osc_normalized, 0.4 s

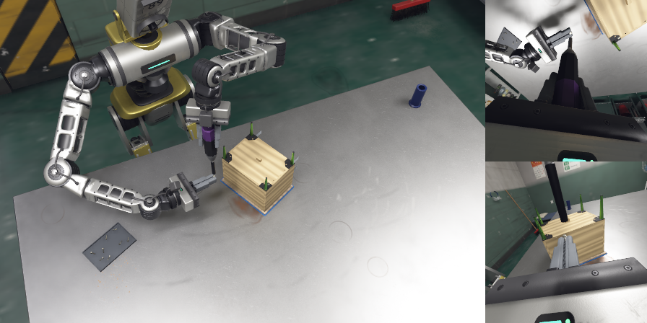R 457 -16 929, -1 100 -8, 100 1 0, 2. L 468 -14 1135, 25 -18 -95, 62 79 1, 34. Base. Camera 1176 -326 2148, -49 29 -82, 52 85 -1

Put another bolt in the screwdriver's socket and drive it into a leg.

[0.022, -0.004, 0.069, 0.000, 0.000, 0.000, 0.91, 0.000, 0.000, 0.000, 0.000, 0.000, 0.000, 0.57, 0.000, 0.000, 0.000]
